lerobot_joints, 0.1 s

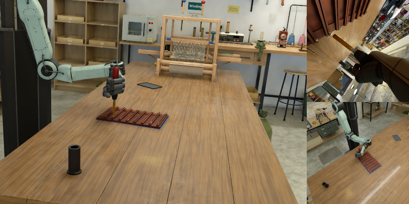R joints -72 8 91 -84 -97 -11, 430 274 164, 48 -88 -7, 87 48 -11, 0, tips 44 78 122, 27 50 78, 7 48 78, -13 43 74. Torso joints 640. Base. Camera 1913 -158 566, -87 40 -28, 40 91 7
{"j1.pos": -71.9, "j2.pos": 8.1, "j3.pos": 91.0, "j4.pos": -84.0, "j5.pos": -97.1, "j6.pos": -11.1, "grip.pos": 0, "thumb_x.pos": 44.2, "thumb_y.pos": 78.0, "thumb_z.pos": 121.8, "index_x.pos": 27.2, "index_y.pos": 49.8, "index_z.pos": 78.2, "middle_x.pos": 7.2, "middle_y.pos": 48.4, "middle_z.pos": 77.6, "ring_x.pos": -13.0, "ring_y.pos": 43.5, "ring_z.pos": 73.7, "t1.pos": 639.9, "forward.pos": 0.0, "left.pos": 0.0, "turn_left.pos": 0.0}

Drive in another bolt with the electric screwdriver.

{"j1.pos": -71.9, "j2.pos": 8.0, "j3.pos": 89.9, "j4.pos": -83.5, "j5.pos": -97.0, "j6.pos": -9.7, "grip.pos": 0, "thumb_x.pos": 42.1, "thumb_y.pos": 87.0, "thumb_z.pos": 115.6, "index_x.pos": 28.0, "index_y.pos": 53.8, "index_z.pos": 64.7, "middle_x.pos": 7.1, "middle_y.pos": 50.4, "middle_z.pos": 71.6, "ring_x.pos": -13.3, "ring_y.pos": 50.6, "ring_z.pos": 60.8, "t1.pos": 640.0, "forward.pos": 0.1, "left.pos": 0.0, "turn_left.pos": 0.0}
